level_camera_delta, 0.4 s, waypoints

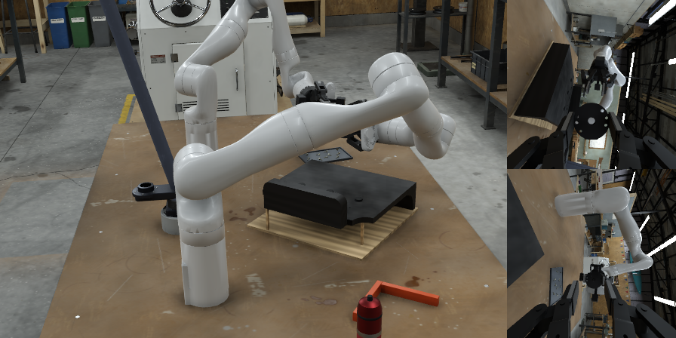R 213 613 1766, -59 14 79, -3 -99 15, 38. L 175 629 1924, 18 -2 -98, 10 -99 4, 48. Camera 814, -2 38 92, 100 4 0

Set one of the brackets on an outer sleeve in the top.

R484502530505501509500 L506496464493497496490
